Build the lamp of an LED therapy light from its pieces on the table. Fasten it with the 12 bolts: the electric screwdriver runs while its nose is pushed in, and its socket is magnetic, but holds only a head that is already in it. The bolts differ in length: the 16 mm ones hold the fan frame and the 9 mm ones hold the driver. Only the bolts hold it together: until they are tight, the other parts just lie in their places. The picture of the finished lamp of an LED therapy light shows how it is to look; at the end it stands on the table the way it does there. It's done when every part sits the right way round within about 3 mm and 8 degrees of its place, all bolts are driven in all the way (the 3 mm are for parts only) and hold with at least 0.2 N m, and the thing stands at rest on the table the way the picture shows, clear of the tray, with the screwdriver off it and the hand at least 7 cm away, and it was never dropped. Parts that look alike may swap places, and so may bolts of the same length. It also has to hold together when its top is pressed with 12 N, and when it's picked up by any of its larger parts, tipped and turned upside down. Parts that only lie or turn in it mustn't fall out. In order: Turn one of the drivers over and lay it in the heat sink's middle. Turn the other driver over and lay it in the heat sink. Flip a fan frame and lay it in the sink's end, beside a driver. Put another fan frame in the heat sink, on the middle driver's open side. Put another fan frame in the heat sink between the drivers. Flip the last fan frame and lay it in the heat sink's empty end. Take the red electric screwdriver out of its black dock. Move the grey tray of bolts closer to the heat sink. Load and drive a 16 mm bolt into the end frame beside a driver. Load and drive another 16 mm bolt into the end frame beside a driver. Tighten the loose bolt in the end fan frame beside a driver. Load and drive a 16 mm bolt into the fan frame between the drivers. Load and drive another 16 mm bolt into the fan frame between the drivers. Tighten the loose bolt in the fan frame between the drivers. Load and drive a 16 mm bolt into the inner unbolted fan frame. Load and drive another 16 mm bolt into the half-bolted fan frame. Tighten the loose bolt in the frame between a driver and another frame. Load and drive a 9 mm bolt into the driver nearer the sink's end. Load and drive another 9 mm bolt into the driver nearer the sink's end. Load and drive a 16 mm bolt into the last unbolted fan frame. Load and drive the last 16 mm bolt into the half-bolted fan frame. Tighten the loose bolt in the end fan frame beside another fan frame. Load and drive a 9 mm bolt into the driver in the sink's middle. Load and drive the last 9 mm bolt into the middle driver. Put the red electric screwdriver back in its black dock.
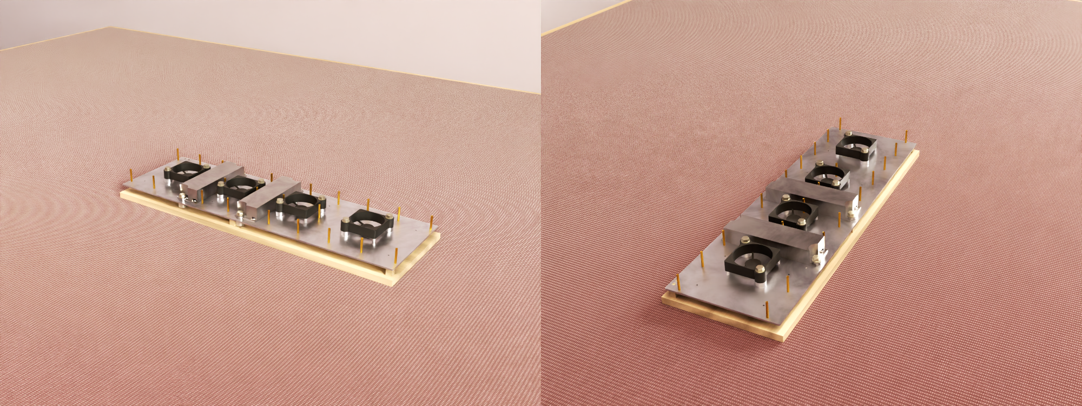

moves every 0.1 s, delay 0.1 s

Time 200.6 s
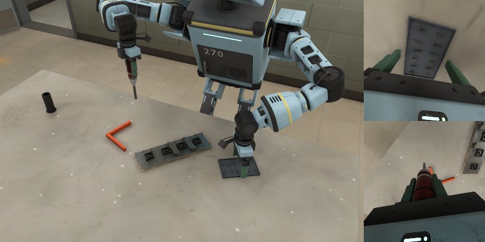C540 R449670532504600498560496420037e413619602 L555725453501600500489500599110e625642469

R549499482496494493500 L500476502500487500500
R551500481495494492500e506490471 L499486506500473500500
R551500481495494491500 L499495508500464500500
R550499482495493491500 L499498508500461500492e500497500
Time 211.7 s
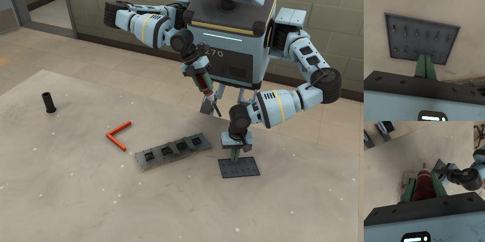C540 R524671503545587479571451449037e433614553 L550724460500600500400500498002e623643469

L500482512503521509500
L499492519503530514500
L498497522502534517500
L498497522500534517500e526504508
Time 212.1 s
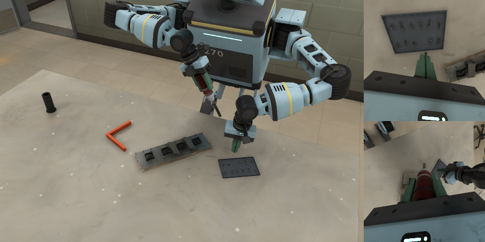C540 R524671503545587479571451449037e433614553 L550717466486599506406485532002e633643472

L498497522498533518500
L497496521497533519500
L498497521495532520500
L499497521493531520500
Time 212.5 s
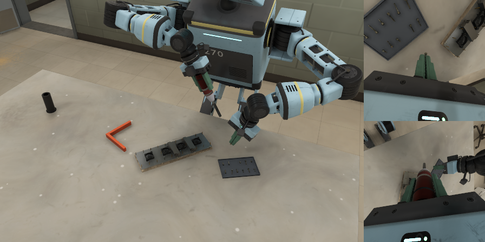C540 R524671503545587479571451449037e433614553 L549715475465592516440465572002e644646476

L499496521491530521500
L499495521490529522500e521506512
L499496521488528522500
L499495520486527523500
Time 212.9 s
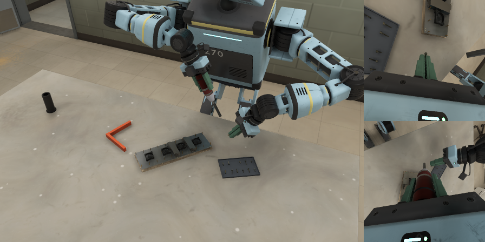C540 R524671503545587479571451449037e432614553 L548714485446581524489465593002e653649481

L500494520485526524500
L498493520485523523500
L492490519487518519500
L488488516491513513500
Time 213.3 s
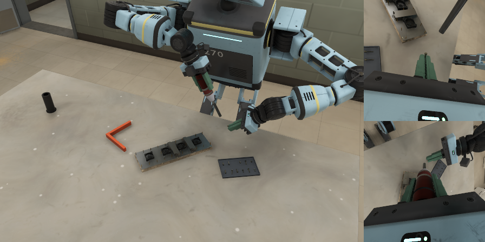C540 R524671503545587479571451449037e433614553 L547711493431566530532490594002e659653486

L489491510495507506500
L493494505
L496496502500500501500
L497497501
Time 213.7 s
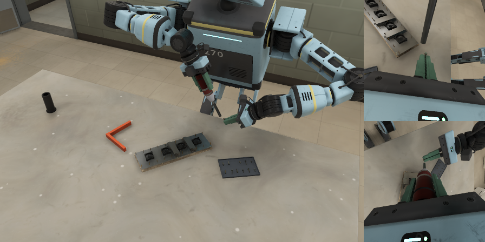C540 R524671503545587479571451449037e433614553 L543707497428562533541499591002e657654485

hold
L499499500
hold
hold
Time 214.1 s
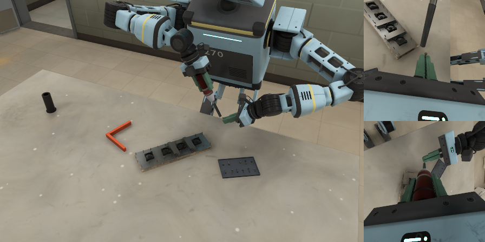C540 R524671503545587479571451449037e433614553 L543706497428561533541499591002e657654485

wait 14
L499499498
L497498496
L496498496
L496497497
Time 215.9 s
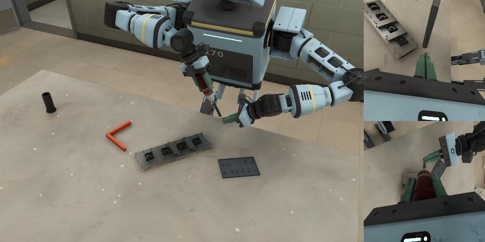C540 R524671503545587479571451449037e433614553 L542706496428561533541499591002e656654484

L497496497
L497495498
L497495500
L497495501
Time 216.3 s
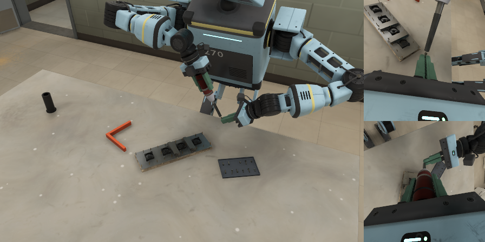C540 R524671503545587479571451449037e433614553 L540704495428561533541499591002e655654483

L498496501
L498496501
L498495502
L497494502
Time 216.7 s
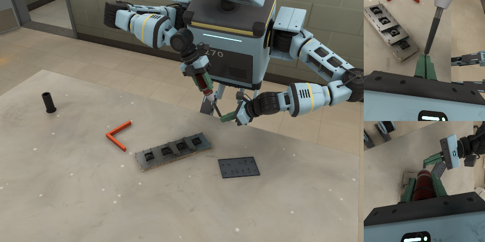C540 R523671503545587479571451449037e432614554 L540703495428562532540499591002e655653483

L496494502e497495498
L496494501
L497494501
L497495502
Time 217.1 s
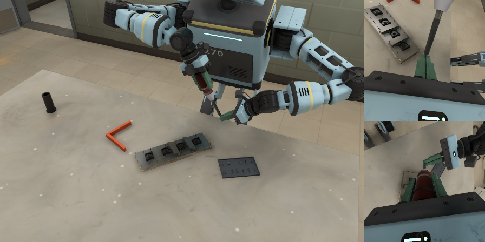C540 R523670503545587479571451449037e432613554 L539702496429562532540499591002e654652482

hold
hold
hold
L499498501
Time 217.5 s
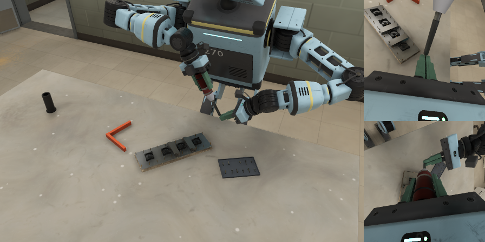C540 R523670503545587479571451449037e432613554 L539701496429562532540499591001e654652482

L500501501
L501502500
L501502500
L500502500
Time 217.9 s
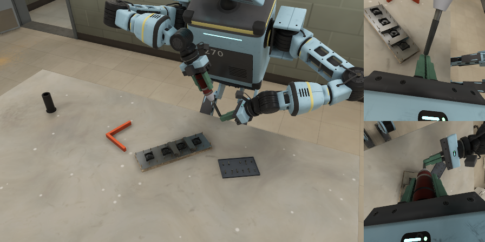C540 R523671503545587479571451449037e432614554 L539702496428561532541499591002e654652483

hold
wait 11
L500500500
L501501500
L501502499
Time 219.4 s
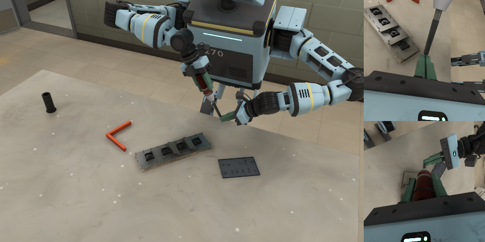C540 R524671503545587479571451449037e433614553 L539703496428561533541499591002e654653483

L502504499
L503504500
L503504501
L503503502
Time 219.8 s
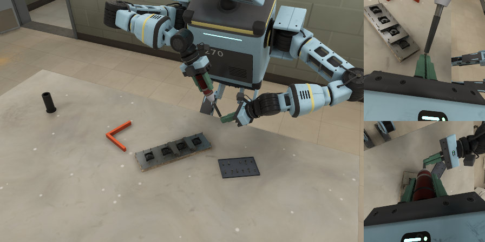C540 R524671503545587479571451449037e433614553 L540704496428561533541499591002e655653484

L502502503
L501501504
L501501503
hold
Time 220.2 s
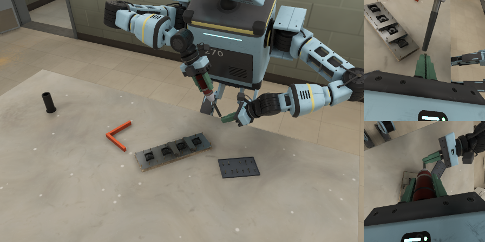C540 R524671503545587479571451449037e433614553 L541705497428561532541499591002e656653484

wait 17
L499499499
L498498497
L498497496
L498497497
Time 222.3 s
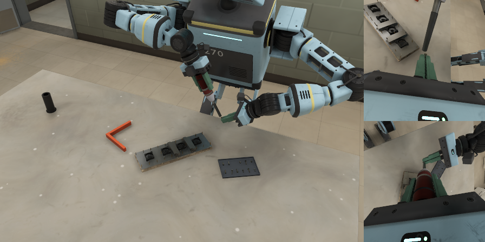C540 R524671503545587479571451449037e433614553 L541705496428561533541499591002e655653484

L498497499
L499496500
L499495500
L498495501
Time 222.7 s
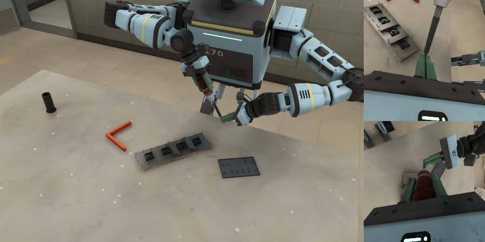C540 R524671503545587479571451449037e433614553 L540703495428561532541499591002e655653483

L497495502
L497495502
L497494501
L497494501
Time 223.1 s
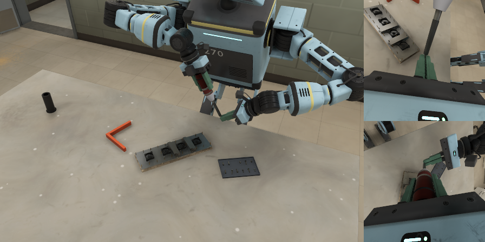C540 R523671503545587479571451449037e432614554 L539702496428562532540499591002e654652483

L497493501
L497493502
hold
hold
